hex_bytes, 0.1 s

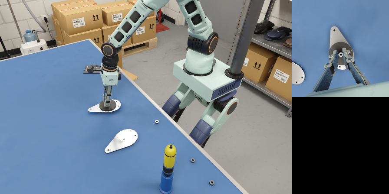R -183 705 810, -17 98 -5, -31 0 95, 16. Camera 752, 1 64 77, 100 -1 0

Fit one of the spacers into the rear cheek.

7FB7FF8038067F17F2EBA
